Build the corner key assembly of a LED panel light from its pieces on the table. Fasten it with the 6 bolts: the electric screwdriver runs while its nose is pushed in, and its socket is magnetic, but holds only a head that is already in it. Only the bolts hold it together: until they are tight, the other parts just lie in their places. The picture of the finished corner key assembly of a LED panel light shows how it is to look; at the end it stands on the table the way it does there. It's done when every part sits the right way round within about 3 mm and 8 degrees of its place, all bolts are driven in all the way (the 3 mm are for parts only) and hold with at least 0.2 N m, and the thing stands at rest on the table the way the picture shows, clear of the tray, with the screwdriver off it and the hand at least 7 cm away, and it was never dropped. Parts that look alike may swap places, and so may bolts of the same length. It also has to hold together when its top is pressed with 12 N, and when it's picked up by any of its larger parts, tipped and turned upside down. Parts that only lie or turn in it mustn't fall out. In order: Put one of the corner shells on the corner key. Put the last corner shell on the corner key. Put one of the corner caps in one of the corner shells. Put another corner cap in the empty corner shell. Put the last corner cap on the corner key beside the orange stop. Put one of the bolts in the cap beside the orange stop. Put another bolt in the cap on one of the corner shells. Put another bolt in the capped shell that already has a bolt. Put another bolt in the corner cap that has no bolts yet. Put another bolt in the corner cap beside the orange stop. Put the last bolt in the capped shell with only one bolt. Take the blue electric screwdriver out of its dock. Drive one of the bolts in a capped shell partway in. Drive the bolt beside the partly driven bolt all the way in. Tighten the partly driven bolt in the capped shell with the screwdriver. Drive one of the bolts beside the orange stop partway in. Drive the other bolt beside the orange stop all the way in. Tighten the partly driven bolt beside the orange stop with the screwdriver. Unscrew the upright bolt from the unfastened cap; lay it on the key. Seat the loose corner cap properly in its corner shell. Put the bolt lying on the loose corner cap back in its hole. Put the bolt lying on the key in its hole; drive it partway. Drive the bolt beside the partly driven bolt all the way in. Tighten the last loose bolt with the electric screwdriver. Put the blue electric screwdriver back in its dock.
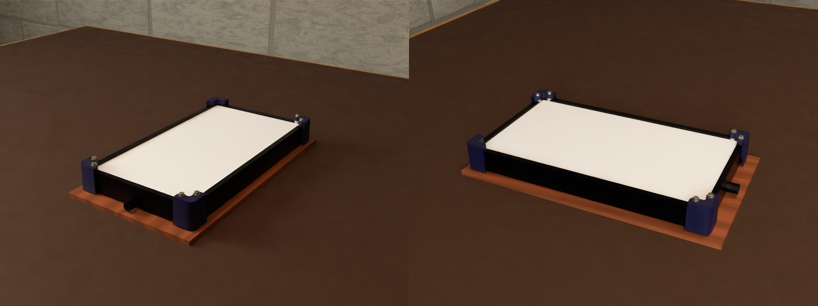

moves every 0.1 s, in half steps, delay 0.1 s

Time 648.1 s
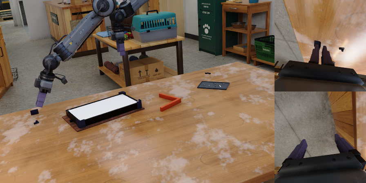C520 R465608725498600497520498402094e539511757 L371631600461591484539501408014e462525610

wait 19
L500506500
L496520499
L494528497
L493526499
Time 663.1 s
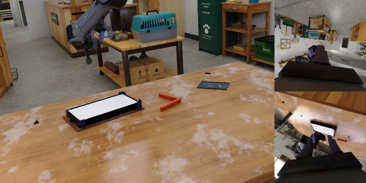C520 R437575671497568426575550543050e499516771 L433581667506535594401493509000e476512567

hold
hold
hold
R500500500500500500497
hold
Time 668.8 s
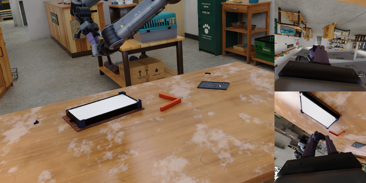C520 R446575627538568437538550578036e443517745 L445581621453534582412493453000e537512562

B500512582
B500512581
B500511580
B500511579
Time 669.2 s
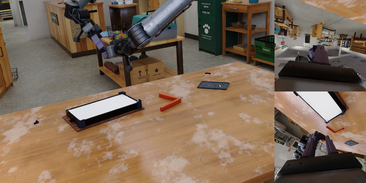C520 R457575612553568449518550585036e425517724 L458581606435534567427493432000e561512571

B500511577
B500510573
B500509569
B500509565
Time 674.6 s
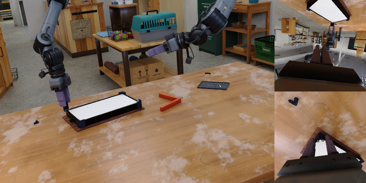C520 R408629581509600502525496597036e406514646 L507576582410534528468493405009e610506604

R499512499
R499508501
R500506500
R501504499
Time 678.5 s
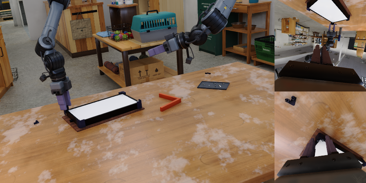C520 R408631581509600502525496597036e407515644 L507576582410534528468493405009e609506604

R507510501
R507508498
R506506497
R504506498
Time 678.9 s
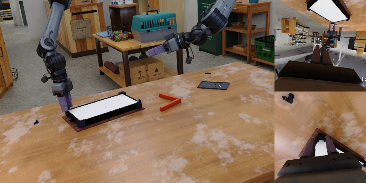C520 R409633581509600502525496597036e408515643 L507576582410534528468493405009e609506604

hold
R503502500
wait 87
R503502500500500500508
hold
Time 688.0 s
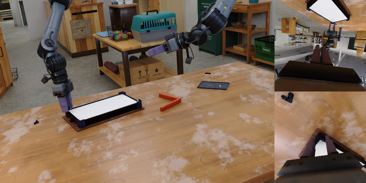C520 R409633581508600502525496597036e409515643 L507576582410534528468493405009e609506604

hold
R501500501
R499494501
R496482502
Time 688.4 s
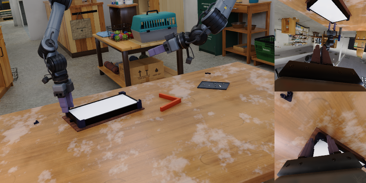C520 R410633581509600502525496597044e409515643 L507576582410534528468493405009e610506604

R497466500
R494448500
R493438502
R496436502e484498534
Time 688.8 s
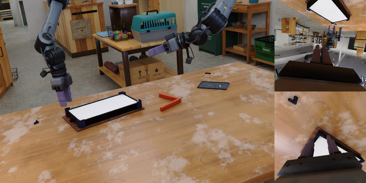C520 R408622581508600502525496597044e404514650 L507576582410534528468493405009e610506604

R500446503
R501462501
R500476500
hold
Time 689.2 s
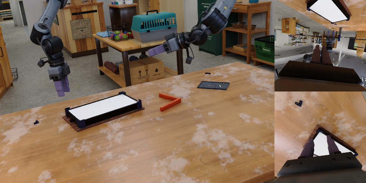C520 R408613581508600501525496597044e402514654 L507576582410534528468493405009e610506604

hold
R501500499
hold
hold
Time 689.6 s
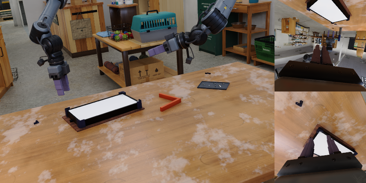C520 R408613581509600502525496597044e402514654 L507576582410534528468493405009e610506604

B499499503
B494497512
B488493524
B483489536
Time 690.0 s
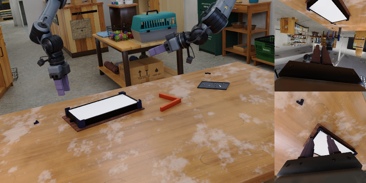C520 R411613580509600502522496598044e401514653 L509576585409534525472493404009e611506611

B478485547
B473482557
B469479565
B467477571
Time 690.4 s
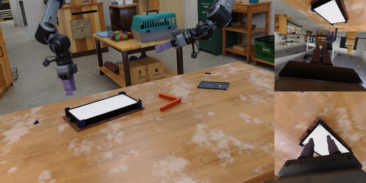C520 R421613579508600503505496600044e399514649 L517576600406534509488493401009e613506643

B466476574
B466476574
B466476573
B468477570
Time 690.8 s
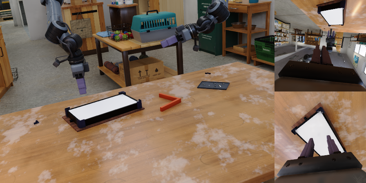C520 R434613580507600505482496598044e397514644 L523576623407534488511493401009e607506686

B470479565
B474482557
B478485548
B483489537
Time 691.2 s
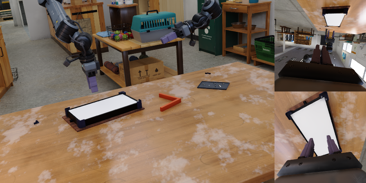C520 R444613583506600506465496594044e397514639 L524576641411534471529493404009e595506718

B488493525
B494497513
hold
hold
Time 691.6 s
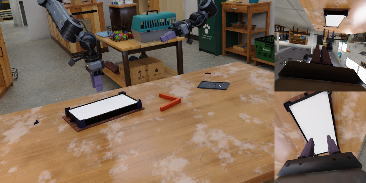C520 R447613584506600507460496592044e397514637 L524576645412534466533493406009e591506726

hold
hold
hold
hold
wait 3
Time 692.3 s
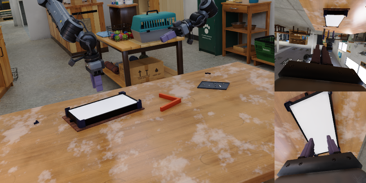C520 R447613584506600507460496592044e397514637 L524576645412534467533493406009e591506726

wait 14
L500500500500500500537
L506506506503498497500
L516514512507496493500
L532526522512494487500
L544536529517490483500
L550540534519488480500
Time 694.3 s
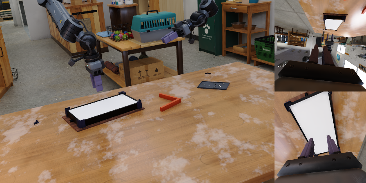C520 R447613584506600507460496592044e397514637 L529580649416543466536497407032e593503730

L552542539524488478500
L553544537525486477500
L552546539522484477500
L552544544522486477500
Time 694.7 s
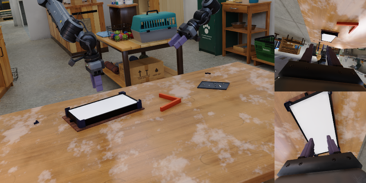C520 R447613584506600507460496592044e397514637 L540590657428562467546506411046e595498736

L556544546522486477500
L560542541522484477500
L559542540522484477500
L559542540521484476500
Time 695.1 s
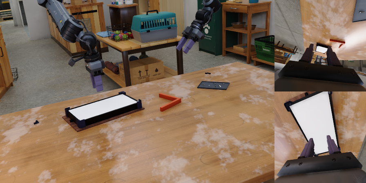C520 R447613584506600507460496592044e397514637 L553599666444578472558512419046e596494740

L557542541521484476500
L555544541521482476500
L555544541521482476500
L553542540519482477500
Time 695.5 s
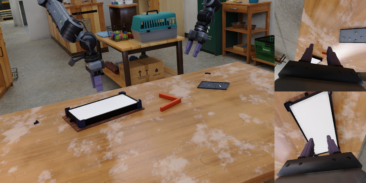C520 R447613584506600507460496592044e397514637 L565609676463590479570512429046e595493743

L556540537519482477500
L553538537519482477500
L553538540518482476500
L555538541519482474500
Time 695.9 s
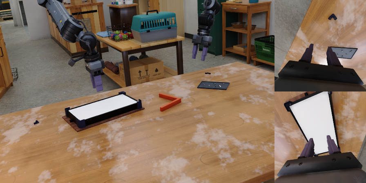C520 R447613584506600507460496592044e397514637 L577618684482598489580509441046e592494744

L553538540518482476500
L545542534515486478500
L533548529511488483500
L519542515507492490500
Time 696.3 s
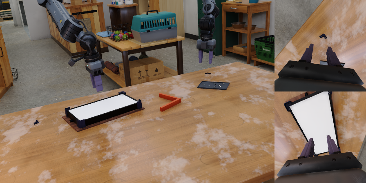C520 R447613584506600507460496592044e397514637 L588627693499600500588501452046e588499742

L507528504
L503516497
L501510501
L500508500
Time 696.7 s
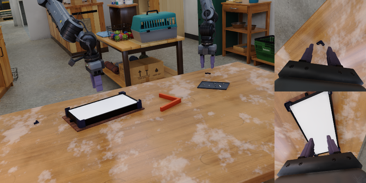C520 R447613584506600507460496592044e397514637 L590633694502600502589499454046e587502739

hold
L499502501
L499500501
hold
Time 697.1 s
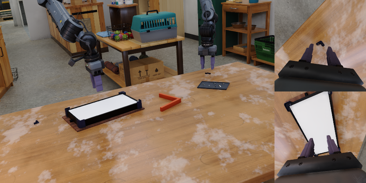C520 R447613584506600507460496592044e397514637 L590634694502600502589499454046e586502739

hold
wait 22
L500504500
L501518499
L501528499
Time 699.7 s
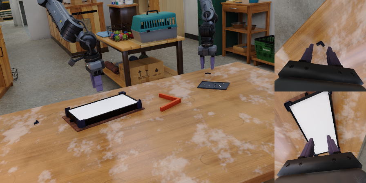C520 R447613584506600507460496592044e397514637 L590634694502600502589499454046e586504738

L503528500
L503522503
L502514504
L500510503
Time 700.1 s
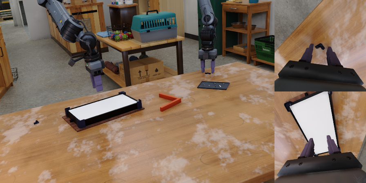C520 R447613584506600507460496592044e397514637 L590640694502600502589499454046e584507735

L501506501
L500504500
hold
hold
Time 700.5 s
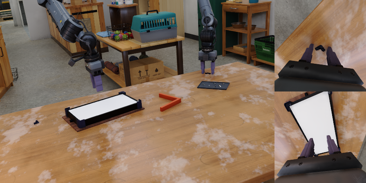C520 R447613584506600507460496592044e397514637 L590641694502600502589499454046e583507734

L500500500500500500497
hold
hold
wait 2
L500500500500500500497
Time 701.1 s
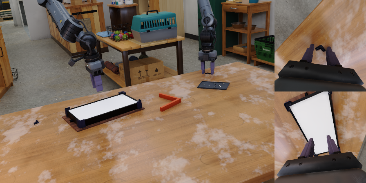C520 R447613584506600507460496592044e397514637 L590641694502600502589499454043e583507734

hold
L500500500500500500497
hold
L500500500500500500497
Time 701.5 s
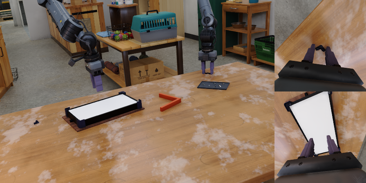C520 R447613584506600507460496592044e397514637 L590641694502600502589499454037e583507734

hold
L500500500500500500497
hold
L500498500500500500497
hold
L501500501
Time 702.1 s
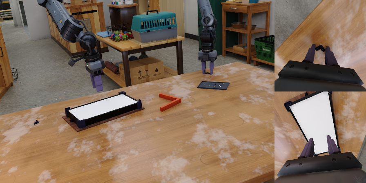C520 R447613584506600507460496592044e397514637 L590641694502600502589499454034e583507734

hold
hold
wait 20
R500498500500500500497 L500498500
R499490507501498496500 L499484499
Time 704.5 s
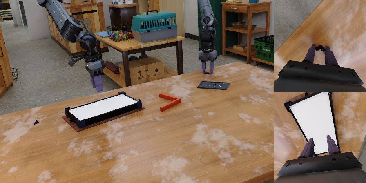C520 R447613584506600507460496592044e397514637 L590641694502600502589499454034e583507734

R496480513501496493500 L496466499
R496470521503492489500 L489444500499502501500
R496462530504488484497 L479426499496504507500
R496452535505486480500 L456424488492506517500e518456542
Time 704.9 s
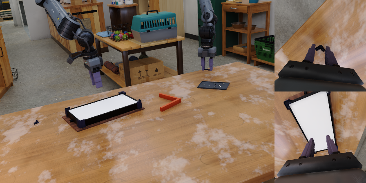C520 R447608588512599508456498590038e391513641 L588632694501600501588500453034e588499742

R497446541504486476497 L432428479489508526500
R494444541502484474500 L415434473485508530500
R497448544502484474497 L413436475484508531500
R498450545501484476500 L412438476485510533500
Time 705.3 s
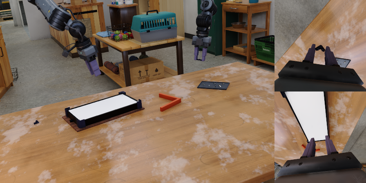C520 R446596597528595512446505584032e379509648 L573616690482598493585512448034e590492748

R500452547499484475500 L413442475485510533500
R500456547499484475500 L413446475484508531500
R498458548498484476500 L413448478482508533500
R498458548495484476500e463476545 L412448479482508533500
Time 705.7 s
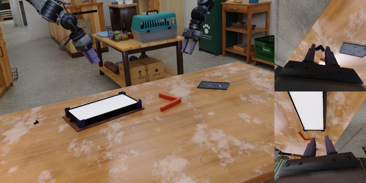C520 R446585607543589516438516577032e369504656 L554603684459590484576524440034e591489750

R498458548494484475503 L412446479482506533500
R497460547494486475500 L410446478484506531500
R495462543494486475500 L410446472484506531500
R494464544492484476500 L413452472482506533500
